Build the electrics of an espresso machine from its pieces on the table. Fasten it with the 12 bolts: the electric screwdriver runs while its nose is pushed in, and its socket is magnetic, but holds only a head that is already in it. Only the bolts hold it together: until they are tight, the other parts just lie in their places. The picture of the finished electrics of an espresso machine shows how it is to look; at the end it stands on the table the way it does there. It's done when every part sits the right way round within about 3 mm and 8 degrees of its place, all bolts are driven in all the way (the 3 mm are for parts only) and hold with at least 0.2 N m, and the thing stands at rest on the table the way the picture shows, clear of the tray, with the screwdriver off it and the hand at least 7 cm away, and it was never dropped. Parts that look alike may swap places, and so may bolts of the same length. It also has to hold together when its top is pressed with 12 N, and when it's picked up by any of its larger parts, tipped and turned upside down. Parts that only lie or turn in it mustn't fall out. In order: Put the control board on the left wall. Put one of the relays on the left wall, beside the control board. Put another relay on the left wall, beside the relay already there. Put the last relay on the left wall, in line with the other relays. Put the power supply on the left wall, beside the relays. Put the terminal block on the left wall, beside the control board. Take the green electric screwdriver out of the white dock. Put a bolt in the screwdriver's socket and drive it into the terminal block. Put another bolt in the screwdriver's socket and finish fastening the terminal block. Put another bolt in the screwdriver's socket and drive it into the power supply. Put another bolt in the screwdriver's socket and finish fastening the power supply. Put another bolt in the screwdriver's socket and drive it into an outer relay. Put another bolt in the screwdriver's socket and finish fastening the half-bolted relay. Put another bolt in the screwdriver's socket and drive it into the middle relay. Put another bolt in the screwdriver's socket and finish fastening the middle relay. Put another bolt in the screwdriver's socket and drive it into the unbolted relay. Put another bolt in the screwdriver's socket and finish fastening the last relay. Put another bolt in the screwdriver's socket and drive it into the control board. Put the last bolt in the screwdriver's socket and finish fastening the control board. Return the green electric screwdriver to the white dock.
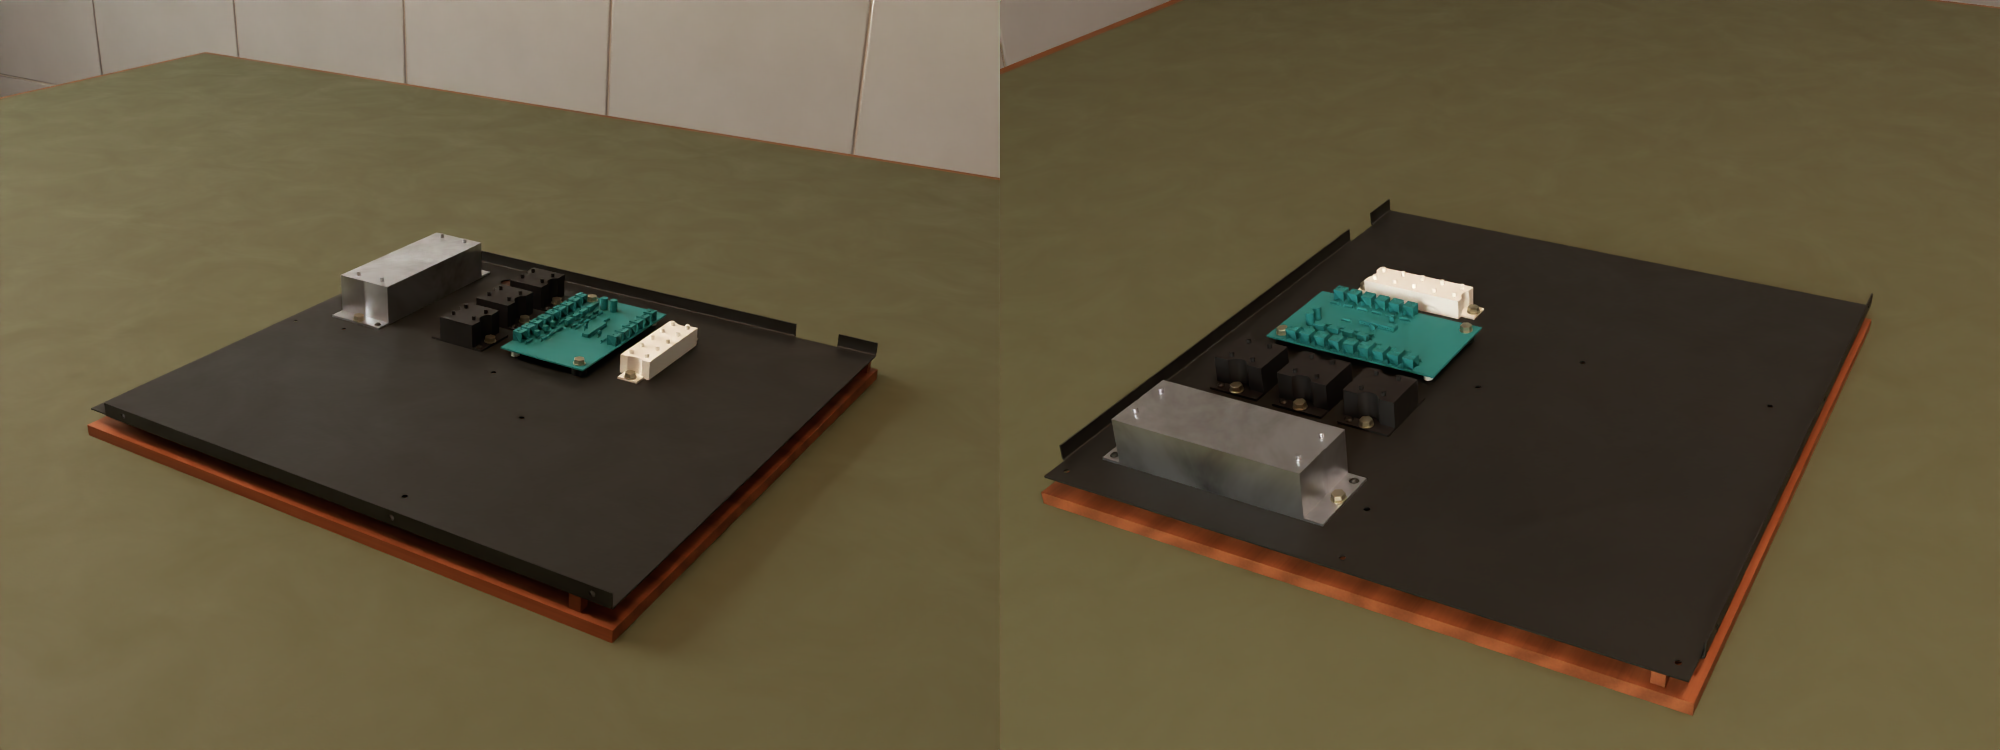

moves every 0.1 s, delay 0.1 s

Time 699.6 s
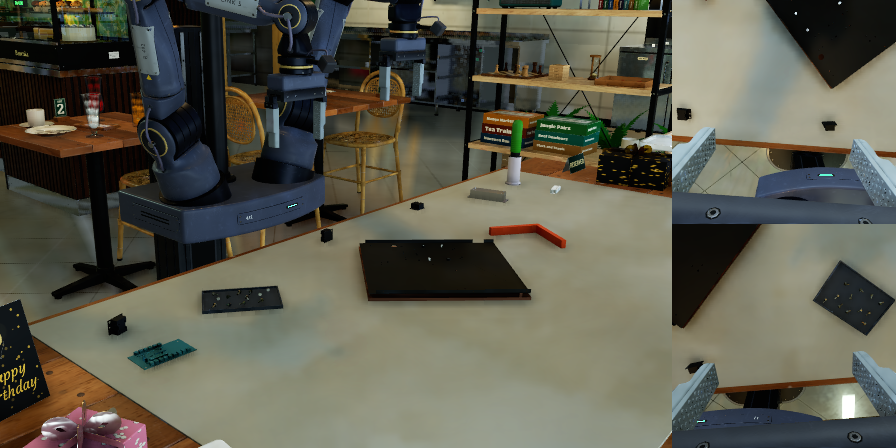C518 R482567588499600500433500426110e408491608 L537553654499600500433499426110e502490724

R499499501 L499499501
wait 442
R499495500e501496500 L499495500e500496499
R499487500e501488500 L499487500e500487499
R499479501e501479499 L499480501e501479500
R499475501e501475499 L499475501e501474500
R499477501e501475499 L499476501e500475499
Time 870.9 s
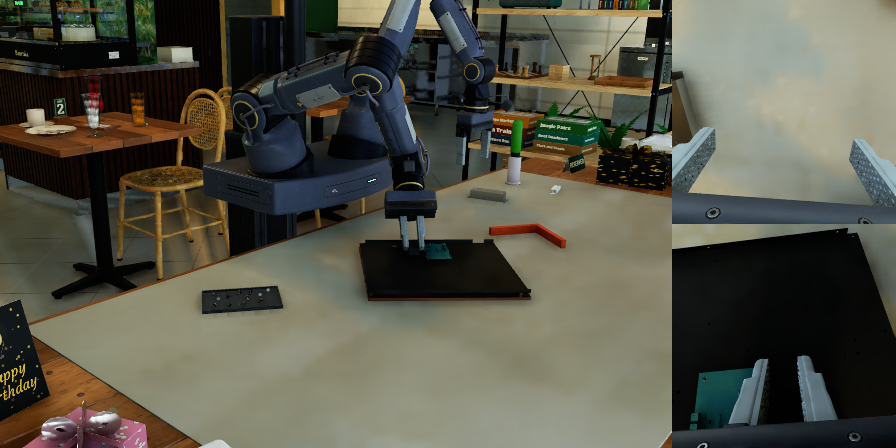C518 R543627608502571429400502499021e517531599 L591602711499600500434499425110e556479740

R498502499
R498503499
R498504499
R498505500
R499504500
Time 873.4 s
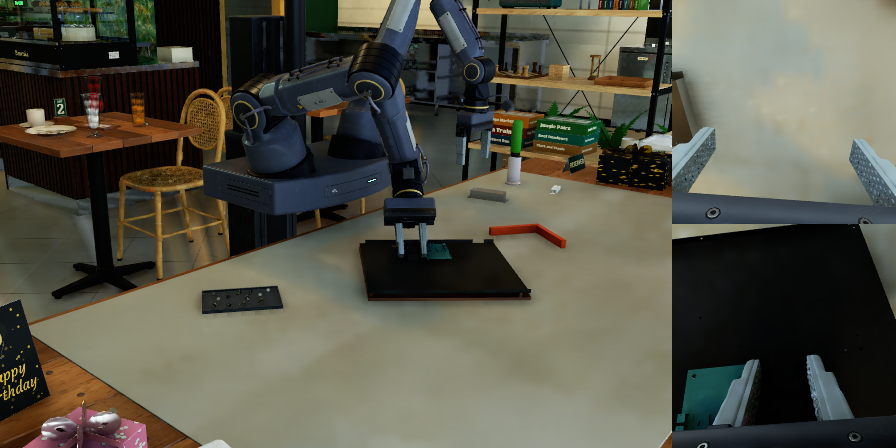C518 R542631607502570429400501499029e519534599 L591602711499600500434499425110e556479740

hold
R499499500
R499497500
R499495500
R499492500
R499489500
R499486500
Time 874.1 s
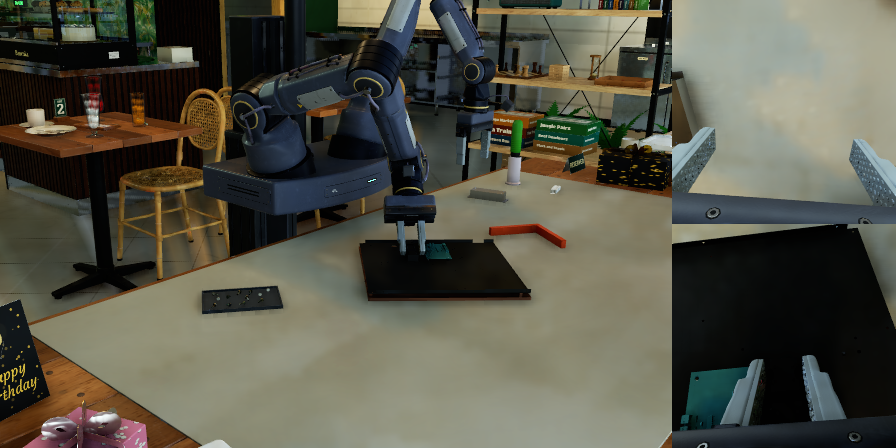C518 R542629607502570429400502499029e518532599 L591602711499600500434499425110e556479740

R499487500
R499491500
R499494500
hold
hold
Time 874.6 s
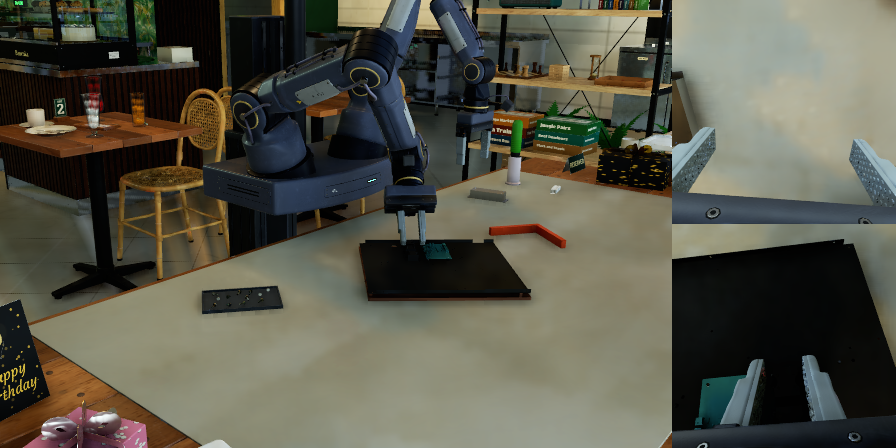C518 R542624607502570429400501499029e516527599 L591602711499600500434499425110e556479740

hold
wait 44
R497498498501500500500 L500501502500500500460
R494497494503500500500 L503503507500499500460
R488495488505500500500e478492483 L508507515500497500460
R481493480507500500500 L513511524500495500500
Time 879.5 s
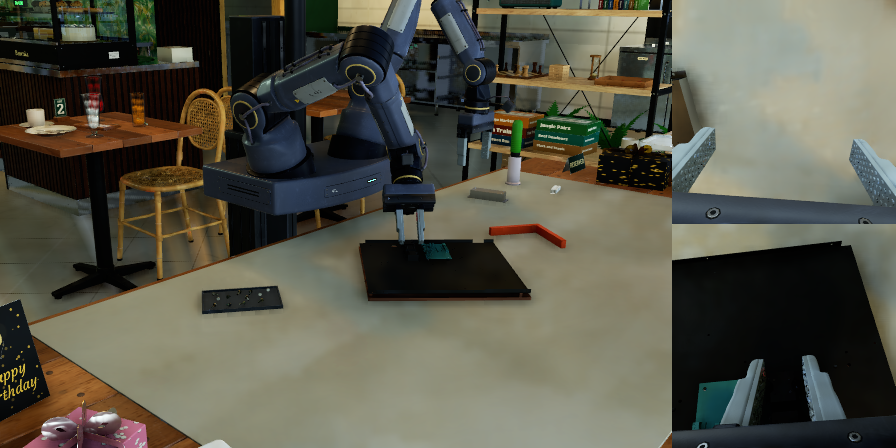C518 R541623605502572431400501499029e514526598 L593603713499600500435499424110e557480740

R474491473510500500500 L517515531500494500460
R470489470512500500500 L520517536500493499460
R468489468512500500500 L522519539500493499500
R467488467513500501500 L522520540500493499500
R467488467513500501500 L521520537500493500500
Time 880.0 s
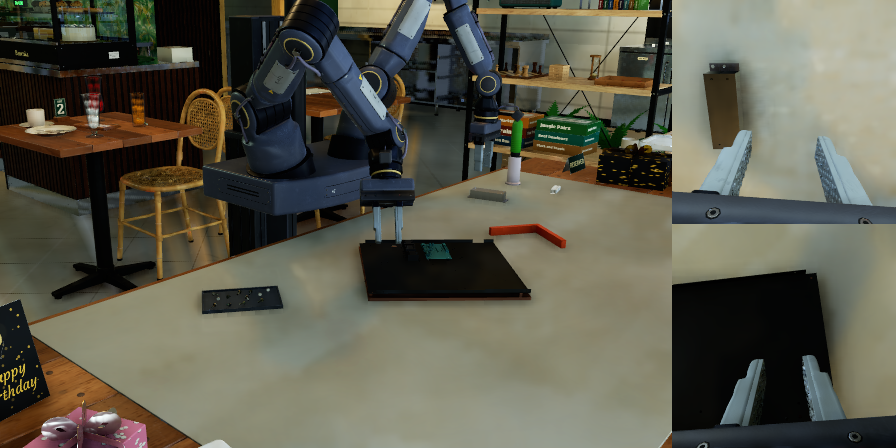C518 R526618590502585447400501499029e487514586 L604613731499600499444499417052e566484740

R468487467513500500500e436477504 L519520532500494500500
R467487467513500500500 L514521525501496499500
R468487467512500500500 L508520515501497499500
R468486466512500501500 L504518508
R469487467512499501500e463494510 L501513503
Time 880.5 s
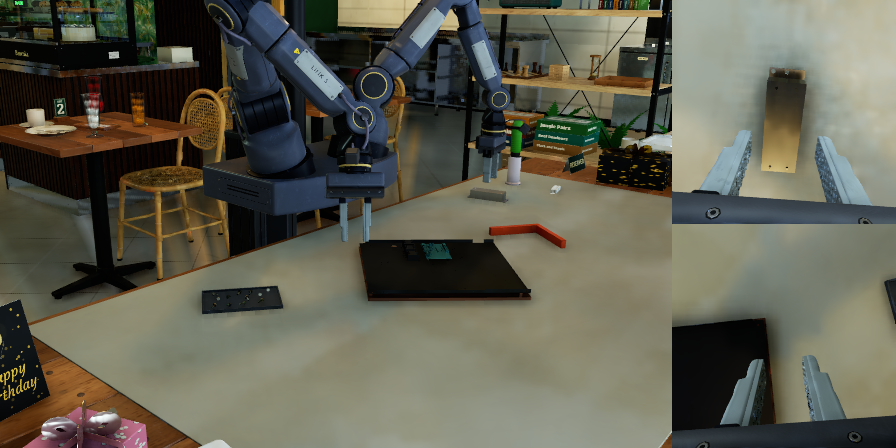C518 R508611572501595469400501499029e454501589 L612624745499600500452500412052e578494744

R468488467513499500500 L499507501
R466489467513500500500 L499502500
R468488469512500501500
R471489472511499501500e481511496
R477491477509499500500
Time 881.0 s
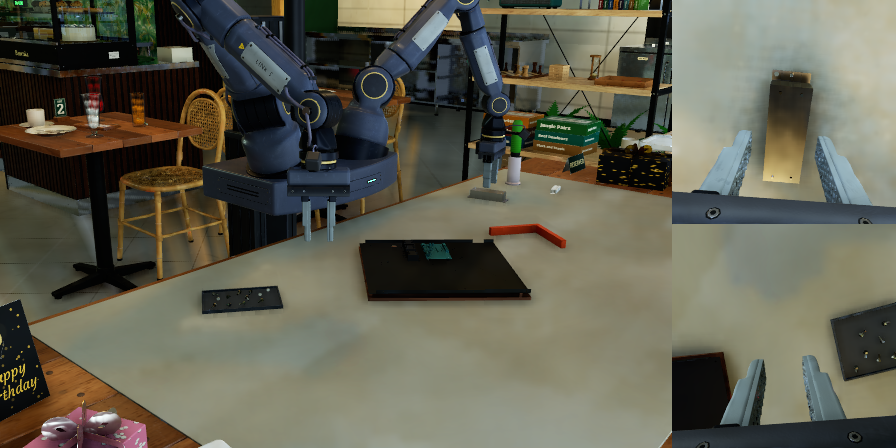C518 R491605554500600492400500499029e437501593 L612627745500600500452500412052e581496744

R484494485506500500500
R491495491504500501500
hold
R499499500
hold
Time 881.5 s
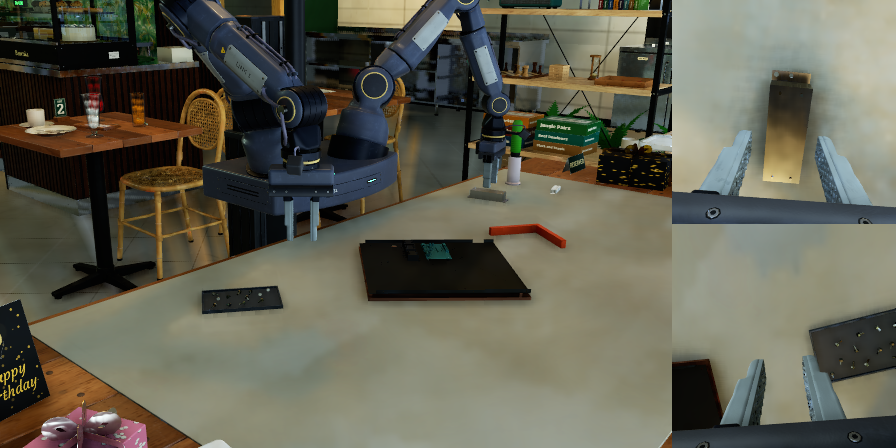C518 R486602548500600501400500499029e433505591 L612627745500600500452500412052e581496744

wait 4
L499500501
L498502500
L498506500
L498510500
L498513501499501500500
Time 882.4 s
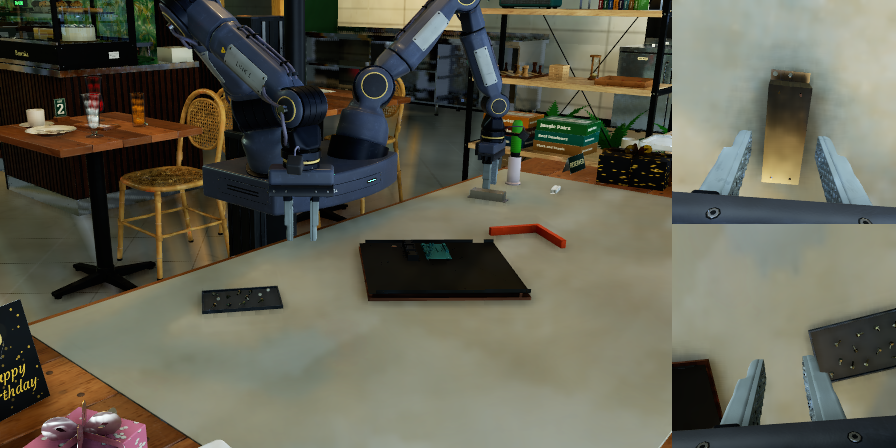C518 R485602548499600501400499499029e433504591 L611629745500600500452500412052e582497744

L498513501
L498512501
L499508500
L500504500
hold
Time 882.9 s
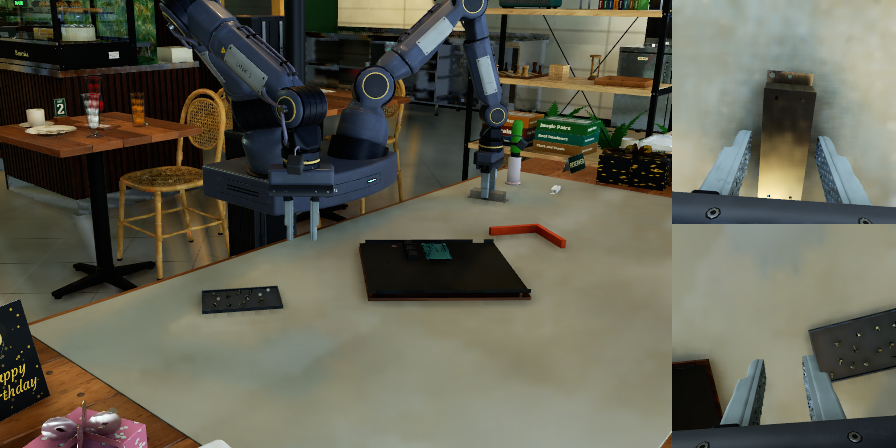C518 R486602548499600501400499499029e433504591 L611635745500600499451499413052e586502745

L499500501
L499500501500500500460
L499500501500500500460
L500499500500500500460
L500499500500500500460
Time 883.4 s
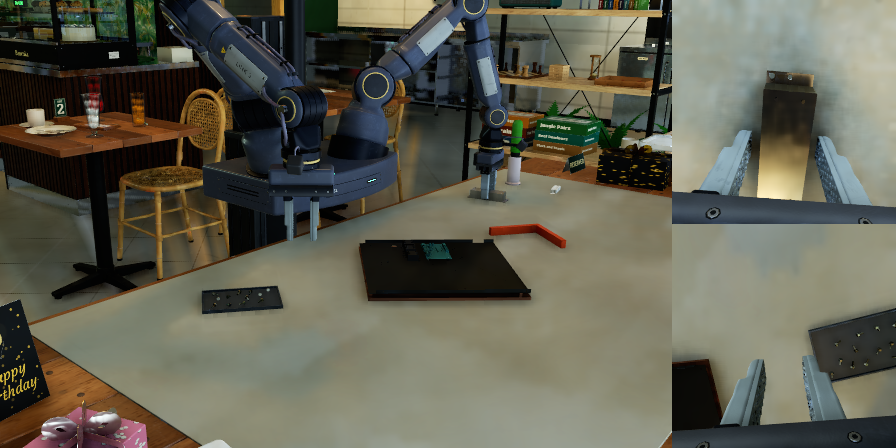C518 R486602548499600501400499499029e433504591 L611636745499600499451499413042e587502745

L500499501500500500465
L499499501
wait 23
L500498500
L499495500
L499490500
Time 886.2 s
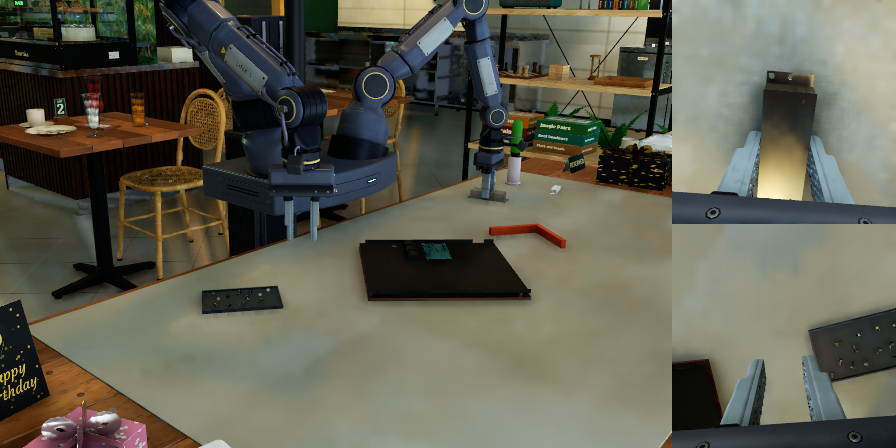C518 R486602548499600501400499499029e433504591 L611635745499600499451499413035e587502745

L499483499
L498478495500501500500
L495477486500503500500
L492481475500505500500
L488487464500507500500
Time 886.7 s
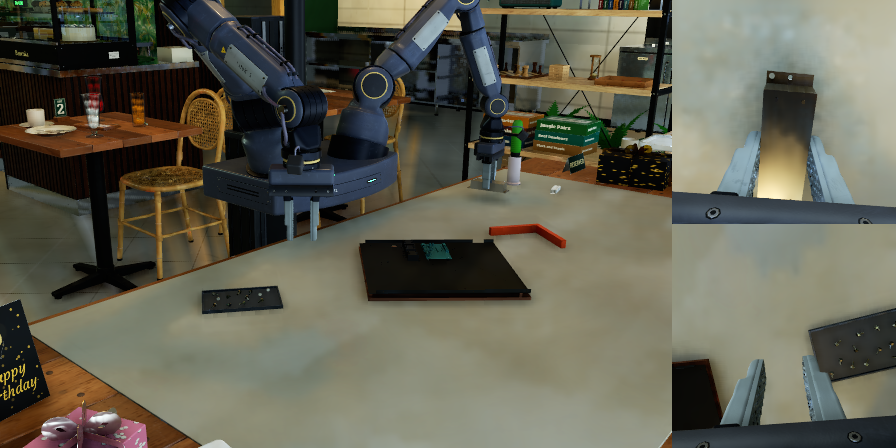C518 R486602548499600501400499499029e433504591 L610627742499600499449499414035e581495743

L486493457500508500500
L484496453500509500500
L483497452500509500500
L481497451499510500500
L481497453499510500500
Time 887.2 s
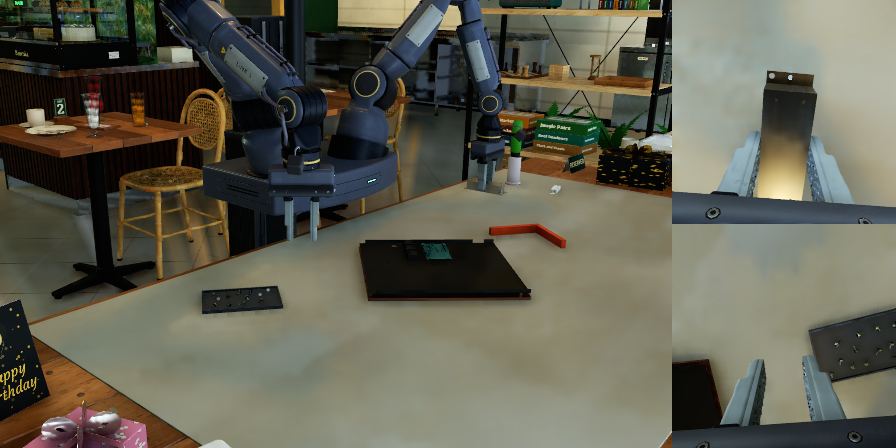C518 R486602548499600501400499499029e433504591 L603623719500600500437500422035e577491729

L480497453500510500500
L480497454500509500500
L479497455499509500500
L477497454499510501500
L475497456500510501500
